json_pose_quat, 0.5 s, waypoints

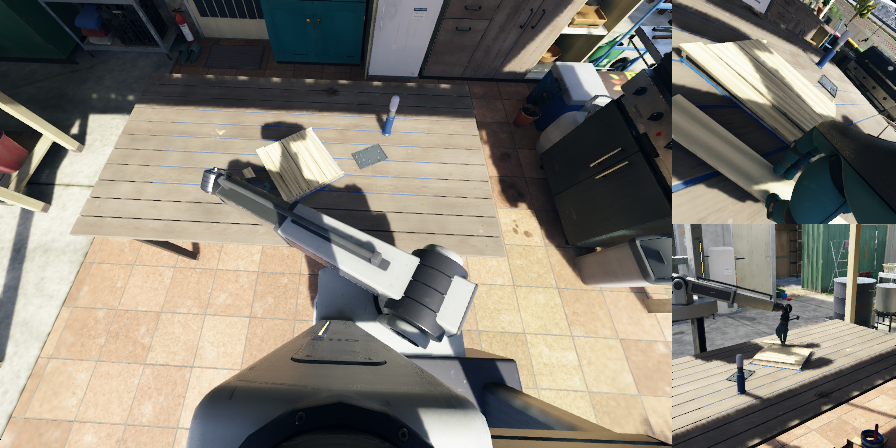R 478 519 25, 0 1 -100, 54 -84 0, 22, tips 15 29 121, 23 65 122, 7 68 122, -8 29 64, -16 31 57. Base. Camera 9 175 884, 36 1 -93, 3 -100 0
{"arm": {"position": [0.478, 0.519, 0.025], "rotation": [0.003, -0.960, -0.279, -0.001], "gripper": 0.022, "thumb": [0.015, 0.029, 0.121], "index": [0.023, 0.065, 0.122], "middle": [0.007, 0.068, 0.122], "ring": [-0.008, 0.029, 0.064], "little": [-0.016, 0.031, 0.057]}, "base": [0.000, 0.000, 0.000]}

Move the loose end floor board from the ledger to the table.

{"arm": {"position": [0.478, 0.518, 0.018], "gripper": 0.008, "thumb": [0.016, 0.036, 0.119], "index": [0.023, 0.063, 0.122], "middle": [0.006, 0.064, 0.121], "ring": [-0.008, 0.029, 0.063]}}
